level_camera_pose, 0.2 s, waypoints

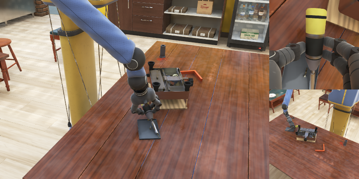R 66 693 1049, 20 86 48, 93 -32 18, 31, tips 0 -27 176, 15 26 178, -15 26 178. Base. Camera 757, 0 48 87, 100 -1 0
R516673512520586548593468518031t500500500i500500500m500500500 B500500500

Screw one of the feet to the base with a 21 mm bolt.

R516673512535579550588454511016t500519493i500483494m500482494
